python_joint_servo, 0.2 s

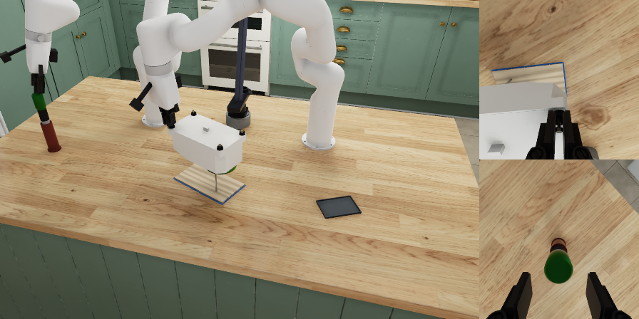R joints 1 -36 -37 142 -30 55 25, 348 -599 259, 19 -20 -96, -70 -71 0, 58. L joints 38 21 15 89 -5 75 24, 411 -104 237, -5 5 -100, -50 -87 -1, 8. Camera 1362 370 815, -79 -21 -58, -26 97 0
right.servo_j([0.010, -0.620, -0.654, 2.472, -0.516, 0.957, 0.434])
right.gripper.move(0.058)
left.servo_j([0.670, 0.363, 0.263, 1.545, -0.079, 1.316, 0.423])
left.gripper.move(0.008)

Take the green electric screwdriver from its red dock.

left.servo_j([0.674, 0.418, 0.262, 1.465, -0.074, 1.390, 0.418])
left.gripper.move(0.006)
